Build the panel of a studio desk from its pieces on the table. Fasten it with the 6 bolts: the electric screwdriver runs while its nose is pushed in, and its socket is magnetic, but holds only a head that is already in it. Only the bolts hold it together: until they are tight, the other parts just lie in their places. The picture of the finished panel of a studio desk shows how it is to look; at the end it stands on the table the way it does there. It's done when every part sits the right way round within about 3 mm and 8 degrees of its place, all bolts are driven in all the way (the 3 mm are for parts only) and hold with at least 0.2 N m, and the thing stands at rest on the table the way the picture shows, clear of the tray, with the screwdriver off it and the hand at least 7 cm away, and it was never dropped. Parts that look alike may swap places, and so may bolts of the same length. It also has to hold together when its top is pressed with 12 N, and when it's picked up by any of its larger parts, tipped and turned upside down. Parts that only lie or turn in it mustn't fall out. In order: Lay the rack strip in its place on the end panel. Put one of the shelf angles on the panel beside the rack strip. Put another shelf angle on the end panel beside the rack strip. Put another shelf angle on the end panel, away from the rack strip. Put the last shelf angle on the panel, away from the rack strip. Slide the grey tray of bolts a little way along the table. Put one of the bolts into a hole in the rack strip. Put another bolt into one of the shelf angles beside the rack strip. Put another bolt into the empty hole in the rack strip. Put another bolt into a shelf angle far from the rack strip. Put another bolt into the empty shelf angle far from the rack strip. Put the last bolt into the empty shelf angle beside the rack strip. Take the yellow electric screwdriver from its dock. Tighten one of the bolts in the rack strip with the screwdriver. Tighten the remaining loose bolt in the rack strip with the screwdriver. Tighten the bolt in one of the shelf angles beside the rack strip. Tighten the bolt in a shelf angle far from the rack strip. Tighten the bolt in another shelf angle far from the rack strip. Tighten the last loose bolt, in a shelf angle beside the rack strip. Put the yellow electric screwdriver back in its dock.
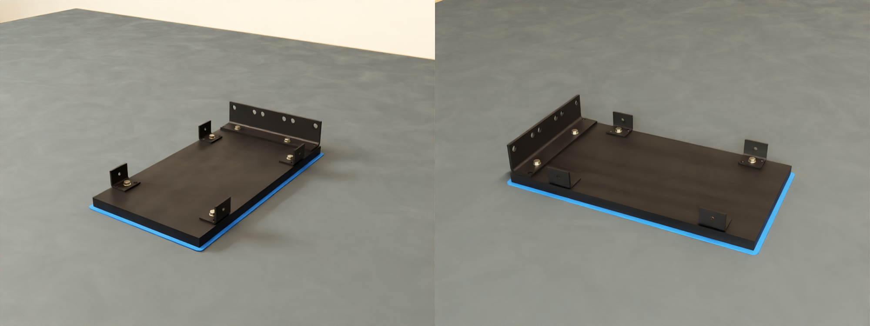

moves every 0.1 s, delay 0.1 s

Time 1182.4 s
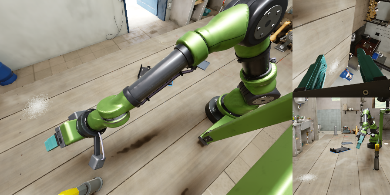C559 R430586262420557481457423453060e540526308

R502487486479517492500
R504488486480516490500
R506490487480516489500
R507490487480515488500
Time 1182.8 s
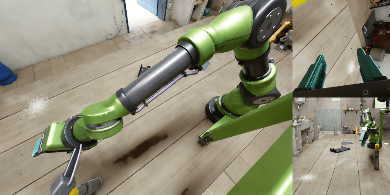C559 R432581256424563482438422491060e540526306

R508490487480515488500
R509491488480514487500e496504502
R510491487480514486500
R511492488481514484500
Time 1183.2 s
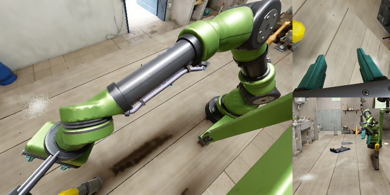C559 R436577250433571478426439528060e539527305

R513492487481512484500
R514492489481512484500
R513492491481513483500
R511494491482513483500
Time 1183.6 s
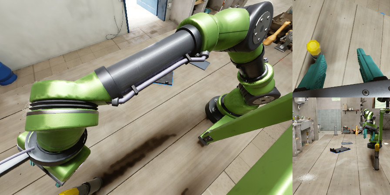C559 R442573245447579468423471557060e537529305

R509497492483512484500
R506504485488509488500
R504511478494506493500
R504513476
